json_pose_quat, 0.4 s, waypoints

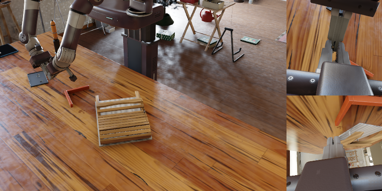R 482 -17 122, 1 70 -72, -100 1 -1, 2. L 481 2 144, 0 -70 -71, -100 -1 0, 13. Base. Camera 1026 1089 825, -60 -55 -58, -67 74 0
{"right": {"position": [0.482, -0.017, 0.122], "rotation": [0.270, -0.653, 0.657, 0.263], "gripper": 0.002}, "left": {"position": [0.481, 0.002, 0.144], "rotation": [0.269, 0.657, -0.651, 0.268], "gripper": 0.013}, "base": [0.000, 0.000, 0.000]}

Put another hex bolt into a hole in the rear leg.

{"right": {"gripper": 0.000}, "left": {"rotation": [0.268, 0.656, -0.653, 0.267], "gripper": 0.000}}
